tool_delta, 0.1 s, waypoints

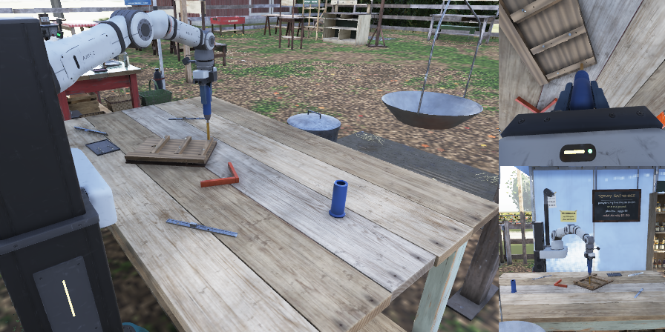R -172 367 1368, 0 100 0, 38 0 92, 32. Base. Camera 578, 0 44 90, 100 0 0

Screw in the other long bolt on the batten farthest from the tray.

R500500510500501499468 B501500500
